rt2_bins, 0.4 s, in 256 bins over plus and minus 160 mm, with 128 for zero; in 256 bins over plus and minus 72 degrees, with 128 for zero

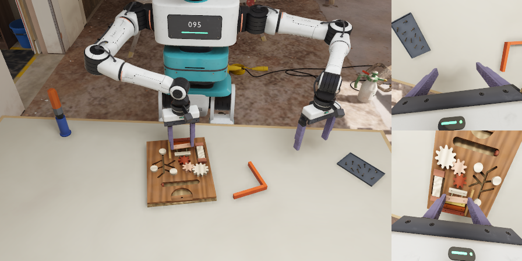R 409 -33 65, 1 0 -100, 27 -96 0, 68. L 412 453 113, 0 -1 -100, 48 -87 1, 122. Base. Camera 1364 77 975, -75 -4 -66, -6 100 0

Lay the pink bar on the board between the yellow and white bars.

0 128 128 122 128 129 121 129 136 199 116 128 128 138 13 128 128 128
